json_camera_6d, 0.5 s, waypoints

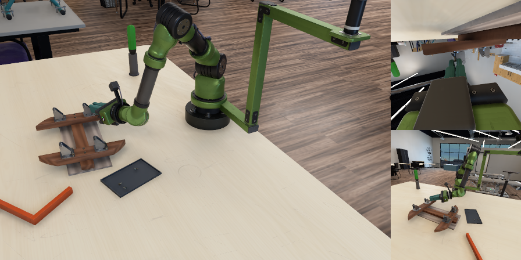R -344 -77 1213, -77 -16 62, -60 51 -62, 6. Camera 674, 3 -84 -54
{"arm": {"position": [-0.344, -0.077, 1.213], "rotation": [0.221, 0.844, 0.489, -0.597, 0.513, -0.616], "gripper": 0.006}}

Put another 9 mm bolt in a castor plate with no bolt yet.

{"arm": {"position": [-0.347, -0.072, 1.218], "rotation": [0.222, 0.844, 0.488, -0.596, 0.514, -0.617], "gripper": 0.000}}
